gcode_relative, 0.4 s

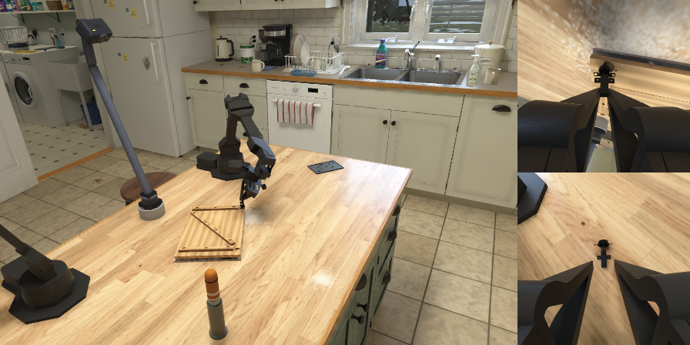R 118 -768 44, 41 51 -75, 77 -64 -1, 25. L 326 162 76, -54 -13 -83, 49 -85 -18, 7. Camera 1051 -849 784, -48 76 -44, 86 51 -5

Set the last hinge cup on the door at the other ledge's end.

T1 G91 G1 X1.6 Y3.7 Z-10.0 A0.0 B-0.1 C-1.0 S24.8
T2 G91 G1 X-0.1 Y-1.8 Z-4.0 A0.0 B0.4 C-0.3 S3.2
